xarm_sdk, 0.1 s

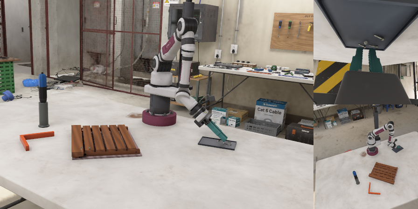R 94 382 30, -19 74 -64, -97 -25 0, 11. Camera 1323 849 468, -81 -53 -24, -56 83 5
arm.set_servo_cartesian([94.2, 382.0, 30.0, -179.9, 50.0, -75.7])
arm.set_gripper_position(116)

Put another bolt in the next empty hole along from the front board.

arm.set_servo_cartesian([94.6, 381.2, 29.0, -179.9, 50.0, -77.2])
